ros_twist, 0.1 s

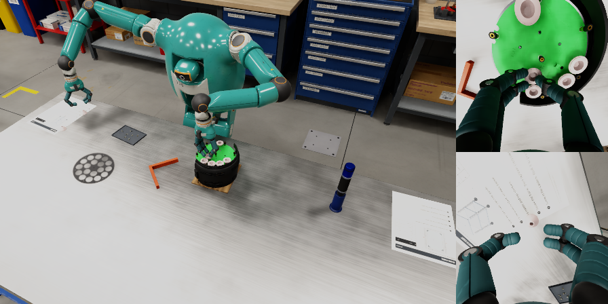R 316 -574 60, 1 0 -100, -87 50 -1, 33, tips 0 -26 129, 12 25 130, -12 25 130. L 466 259 136, 1 6 -100, 21 98 6, 10, tips 0 14 146, 12 -14 147, -12 -12 147. Base. Camera 1307 725 1007, -68 -30 -67, -40 91 -1

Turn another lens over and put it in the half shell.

right_twist: {linear: {x: 0.000, y: 0.000, z: 0.000}, angular: {x: 0.00, y: 0.00, z: 0.00}}
right_gripper: {position: 0.033}
right_thumb: {thumb_x: 0.000, thumb_y: 0.000, thumb_z: 0.000}
right_index: {index_x: 0.000, index_y: 0.000, index_z: 0.000}
right_middle: {middle_x: 0.000, middle_y: 0.000, middle_z: 0.000}
left_twist: {linear: {x: 0.000, y: 0.000, z: 0.000}, angular: {x: 0.00, y: 0.00, z: 0.00}}
left_gripper: {position: 0.013}
left_thumb: {thumb_x: 0.000, thumb_y: 0.040, thumb_z: 0.000}
left_index: {index_x: 0.000, index_y: -0.030, index_z: 0.000}
left_middle: {middle_x: 0.000, middle_y: -0.030, middle_z: 0.000}
cmd_vel: {linear: {x: 0.000, y: 0.000}, angular: {z: 0.00}}
